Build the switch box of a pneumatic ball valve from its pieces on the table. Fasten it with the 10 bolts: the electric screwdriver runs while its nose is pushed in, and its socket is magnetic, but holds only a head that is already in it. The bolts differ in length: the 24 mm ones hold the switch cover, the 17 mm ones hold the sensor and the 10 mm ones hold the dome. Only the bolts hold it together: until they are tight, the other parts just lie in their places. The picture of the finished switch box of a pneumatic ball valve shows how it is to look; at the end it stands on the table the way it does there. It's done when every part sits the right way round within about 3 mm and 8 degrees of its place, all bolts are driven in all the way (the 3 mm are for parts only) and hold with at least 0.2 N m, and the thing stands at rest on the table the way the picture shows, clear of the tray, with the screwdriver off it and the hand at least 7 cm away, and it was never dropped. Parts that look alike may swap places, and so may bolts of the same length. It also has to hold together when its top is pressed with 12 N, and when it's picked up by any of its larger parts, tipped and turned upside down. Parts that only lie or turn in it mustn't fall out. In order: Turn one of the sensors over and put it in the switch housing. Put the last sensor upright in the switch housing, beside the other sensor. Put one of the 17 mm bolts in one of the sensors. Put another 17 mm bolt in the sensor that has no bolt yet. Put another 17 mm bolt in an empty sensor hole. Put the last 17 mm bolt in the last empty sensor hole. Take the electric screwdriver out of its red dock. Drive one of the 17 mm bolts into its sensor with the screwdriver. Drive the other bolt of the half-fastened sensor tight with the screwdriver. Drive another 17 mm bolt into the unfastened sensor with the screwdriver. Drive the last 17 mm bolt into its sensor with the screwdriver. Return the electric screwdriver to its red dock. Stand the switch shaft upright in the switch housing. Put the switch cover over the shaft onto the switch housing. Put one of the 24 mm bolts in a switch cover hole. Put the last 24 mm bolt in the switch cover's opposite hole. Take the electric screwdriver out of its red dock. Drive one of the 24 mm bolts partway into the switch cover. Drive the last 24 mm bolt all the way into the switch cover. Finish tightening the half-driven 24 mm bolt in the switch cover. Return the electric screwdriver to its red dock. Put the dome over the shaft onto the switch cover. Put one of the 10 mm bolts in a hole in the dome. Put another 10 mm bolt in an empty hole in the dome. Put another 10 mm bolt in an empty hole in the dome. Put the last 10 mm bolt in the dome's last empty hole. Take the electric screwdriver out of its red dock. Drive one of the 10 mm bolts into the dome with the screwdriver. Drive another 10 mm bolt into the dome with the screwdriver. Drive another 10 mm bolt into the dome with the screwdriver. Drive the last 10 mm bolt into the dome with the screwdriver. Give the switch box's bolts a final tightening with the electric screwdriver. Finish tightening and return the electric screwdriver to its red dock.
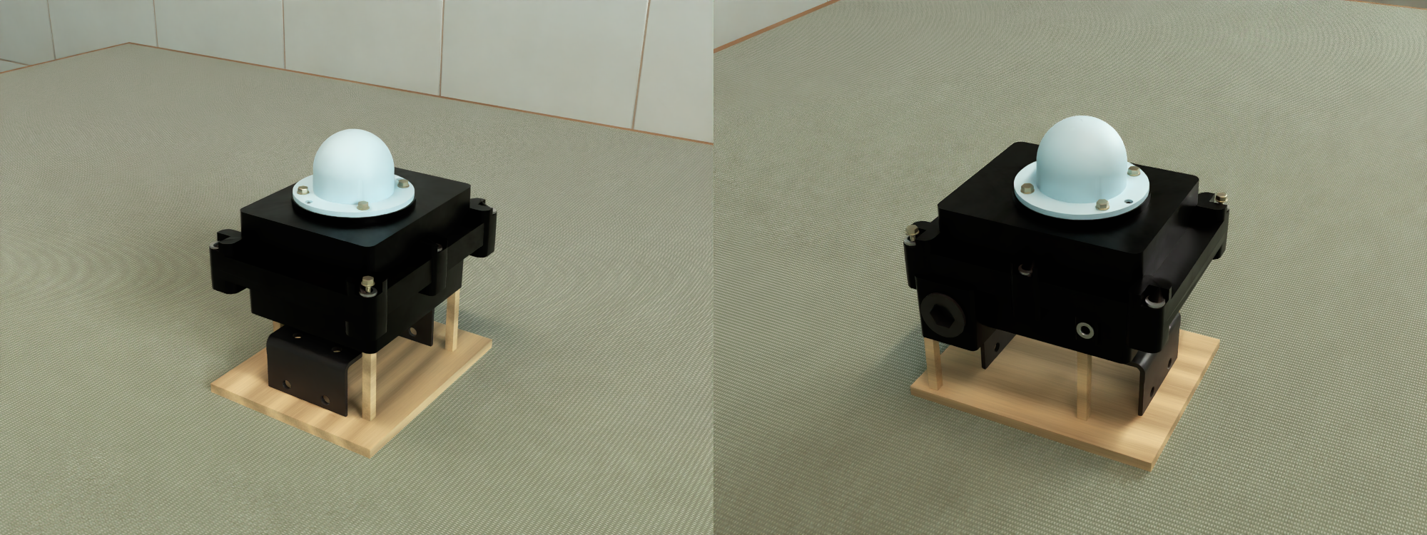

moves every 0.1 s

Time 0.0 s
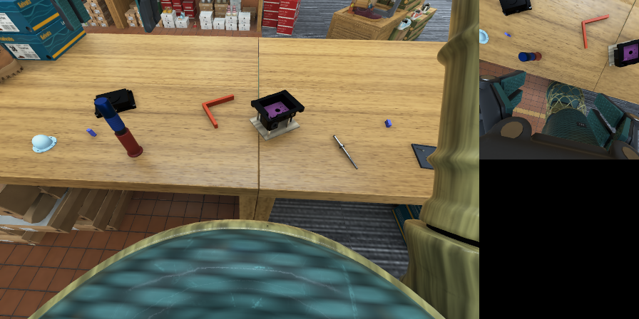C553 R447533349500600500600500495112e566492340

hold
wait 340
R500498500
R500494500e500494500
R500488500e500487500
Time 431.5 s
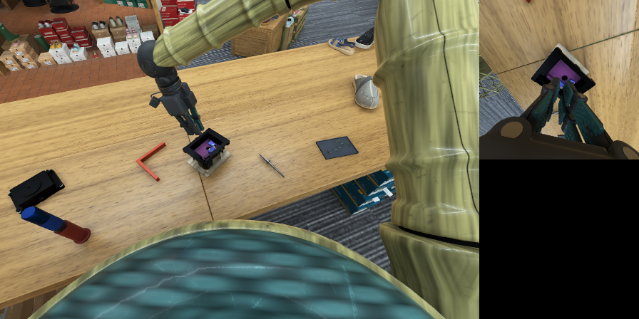C553 R461618374524597494524500597010e552508352

R507500503499500501500
R511500505498500501500e511499500
R517501507497500502500e513495497
R522501509496500502500e517492495
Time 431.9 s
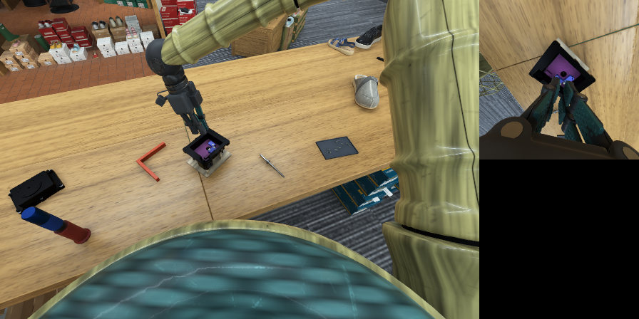C553 R464618375523597492524502597010e556508352

R527500510496500503500e521492494
R532499512496500504500e525490493
R537500513495501505500e528489491
R540500513495501506500e531489489
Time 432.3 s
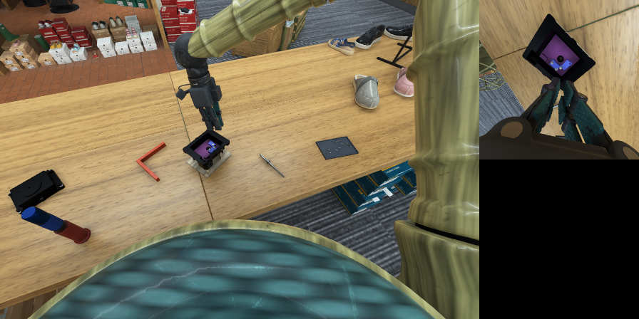C553 R479618381516598485524511596010e567504349

R543499514496501507500e534489487
R546499514496501509500e537488485
R549498514496502510500e539488483
R552498513497502511500e540489481
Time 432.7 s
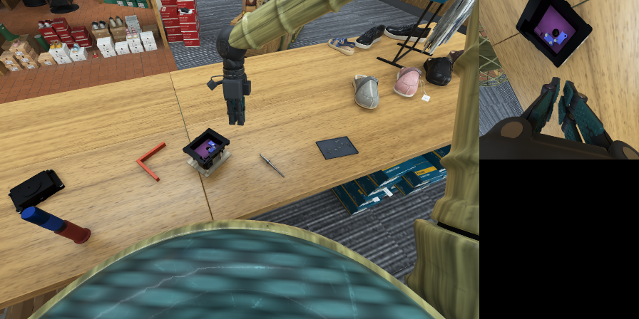C553 R499618387503598479524520595010e583499343

R553498512499502512500e542489478
R554498511500503512500e543491476
R555498510501504513500e543492474
R556498509503504514500e544493472
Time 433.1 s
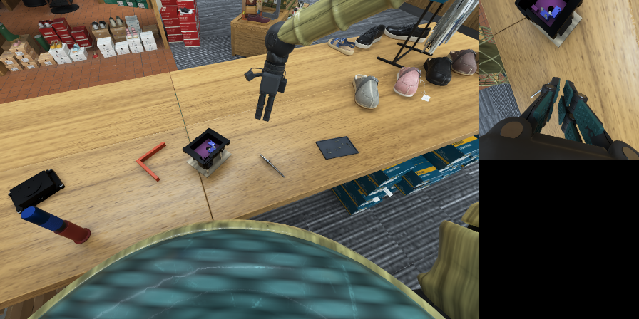C553 R522617392483596479524525594010e601495332

R556499507504504514500e544495471
R556500506505505513500e542498470
R555501506506506512500e541500469
R554502504508506512500e540502468
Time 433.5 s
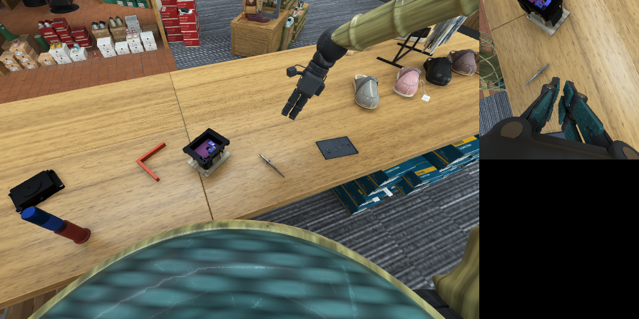C553 R547617395463592488526523594010e620494319

R552503501509506511500e538503468
R551505500509506510500e536505468
R549506499509507508500e533507470
R546508497508507507500e531508470
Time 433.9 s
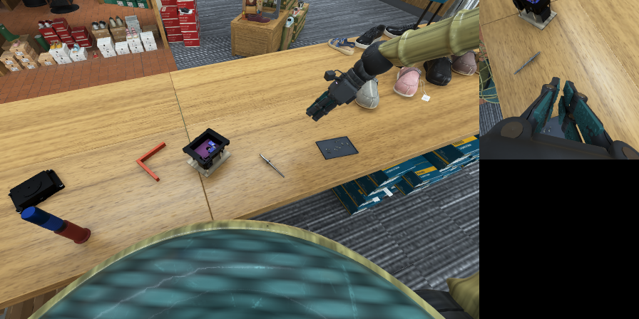C553 R569619395448585504532515594010e637497305

R543509496508507506500e528509472
R540510495508507505500e525510474
R536511494507506504500e523510476
R531511494506505503500e520510479
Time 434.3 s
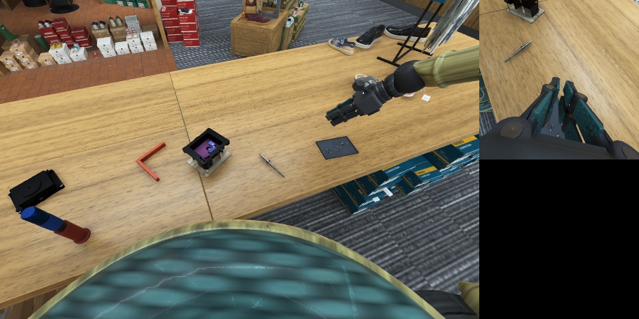C553 R585623393442580518539508592010e648501294

R527510494506505502500e517509482
R523509494505505502500e514507484
R519508494504504501500
R515507496503503501500e509506489
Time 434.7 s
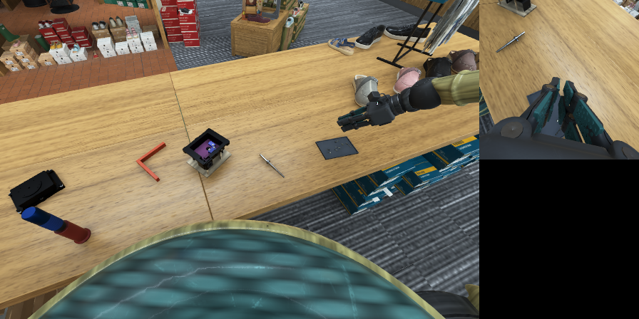C553 R597628391441575529546502589010e655506287

R510505497502503501500
R506504498
hold
R500500499
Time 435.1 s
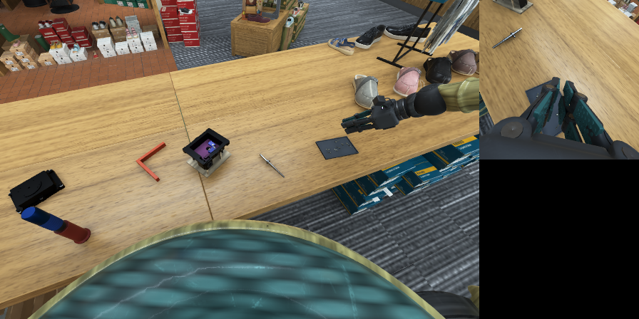C553 R600630390441574532548500588010e657507284

hold
hold
hold
R499506500
R499516499
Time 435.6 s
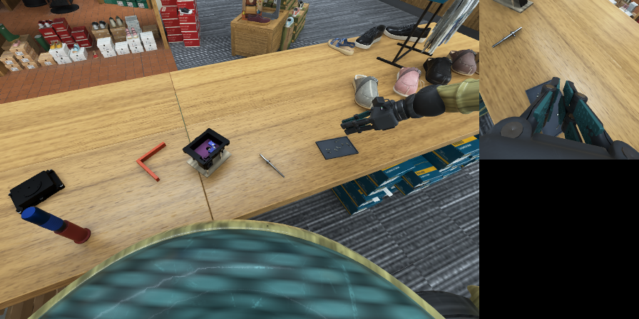C553 R601632390441574532548500588010e658508285

R500528499
R500536501
R501536501e507525513
R500526500
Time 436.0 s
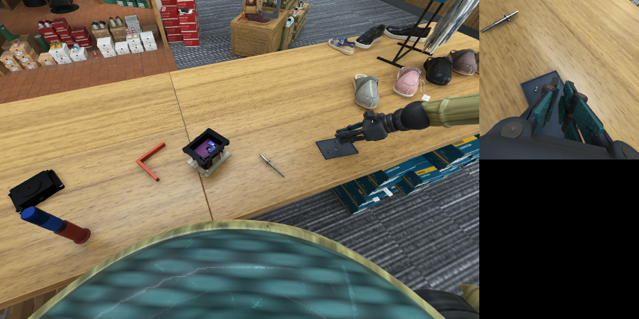C553 R601646390441574532548501588010e660517289

R500514499
hold
R499501500
hold
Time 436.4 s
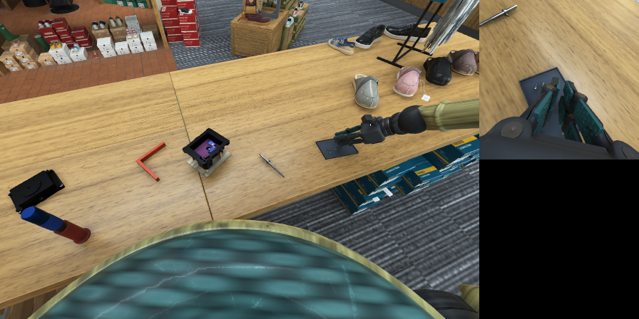C553 R601648390441574532548501588010e661520291

hold
hold
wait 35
R500500499501500501500
R501502499503500505500
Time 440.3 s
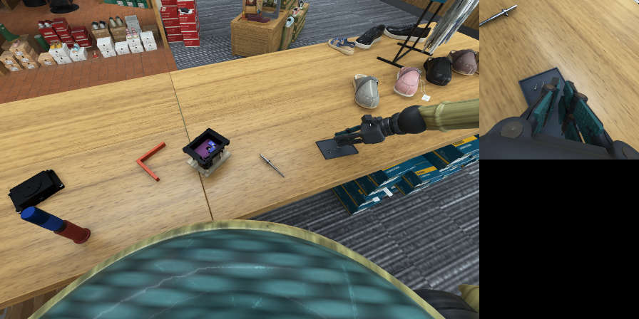C553 R601648390441574532548500588010e662521290

R503504497506500511500
R506505496508500514500
R507505496509501515500
R505504497508501513500
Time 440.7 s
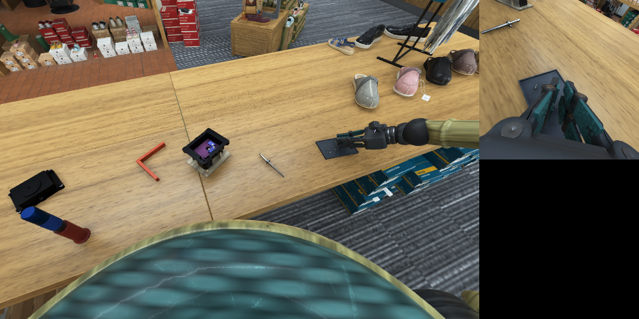C553 R602650389430561538548500588010e674541277

R503503497506500511500
hold
R499499499501501502500
R498498500
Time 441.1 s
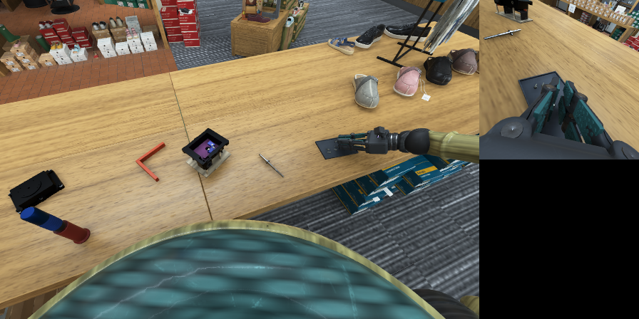C553 R603651388424549542548500588010e677552271

hold
hold
R500502500
R501503499
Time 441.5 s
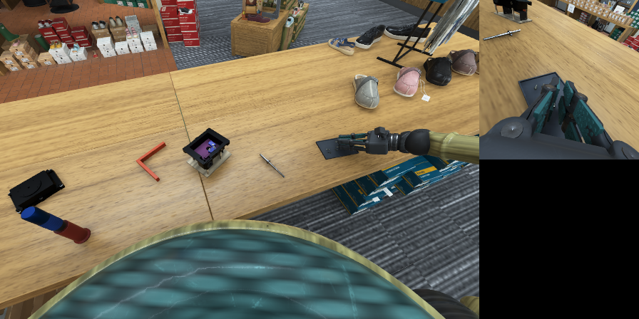C553 R604651388424549543549500587010e678552271

R500503500
R498502500
R498503500
R499503500
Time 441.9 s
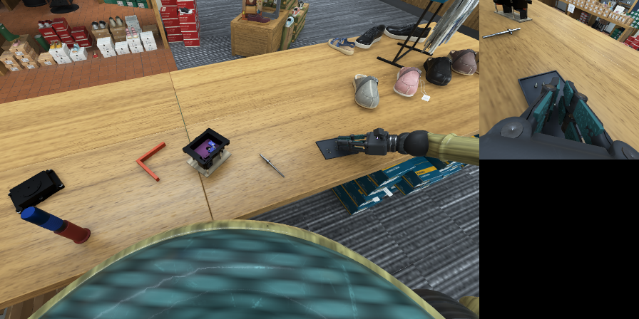C553 R604653388424549543549500587010e679553272

hold
hold
hold
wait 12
R499500500500500500496
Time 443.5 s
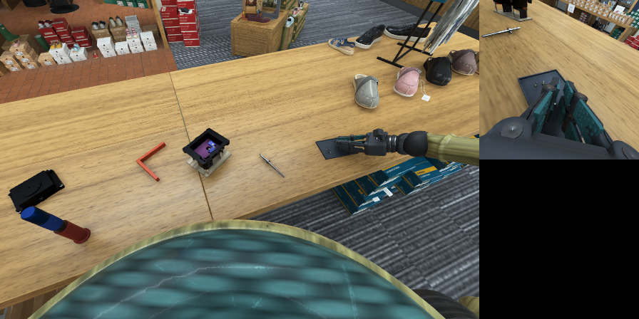C553 R604653388424549543549500587010e678553272

hold
hold
hold
R500498500
R500494500
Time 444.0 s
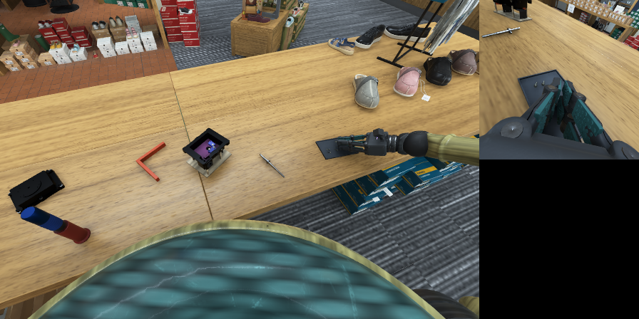C553 R604653388424549543549500587006e678553272

R499491500
R498491499
R499492499
R499496500
